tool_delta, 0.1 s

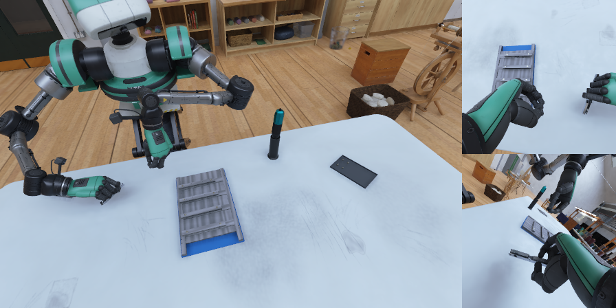R -445 631 442, 37 92 6, 91 -38 17, 3, tips 18 34 105, 19 59 107, 7 45 62, -10 43 56, -22 42 51. L -306 531 510, -51 84 18, -57 -49 67, 0, tips 18 -49 116, 22 -59 122, 6 -58 120, -10 -40 62, -21 -40 56. Base. Camera 694, -4 71 70, 100 5 0

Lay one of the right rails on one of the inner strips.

R516507501488491512497t501505498i500495497m500499501r500500500l501499501 L506508520491507490530t497525508i501489503m500488504r500500503l500500503 B500500500
